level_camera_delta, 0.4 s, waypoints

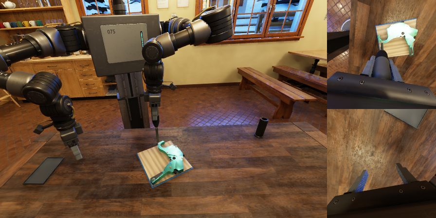R -382 430 448, 0 100 0, -56 0 83, 80. L -59 358 582, -7 100 -1, 8 -1 -100, 35. Base. Camera 572, -2 49 87, 100 5 0

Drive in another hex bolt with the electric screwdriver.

R500500500 L504502502500500500465 B500500500
